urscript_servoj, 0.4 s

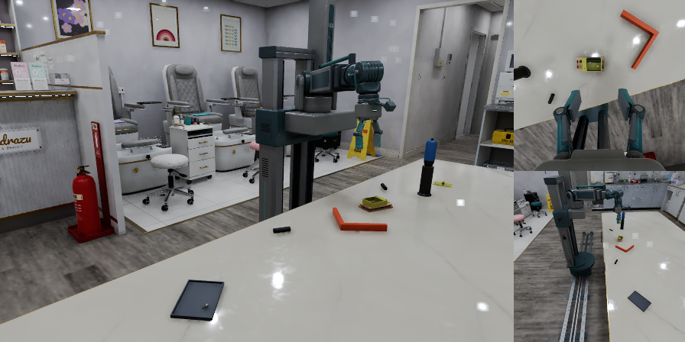R joints 35 95 26 28 2 -89 -18, 491 -301 216, 10 -3 -99, -30 -95 -1, 62. Torso joints 671. Base. Camera 1029 -1317 425, -70 67 -27, 69 72 0
servoj([0.6154, 1.6522, 0.026, 0.028, 0.0371, -1.5548, -0.3077])
rq_move(90)
set_torso([0.671])
set_base([0.000, 0.000, 0.0000])

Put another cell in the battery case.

servoj([0.8034, 1.5610, 0.044, 0.046, 0.0844, -1.4095, -0.5057])
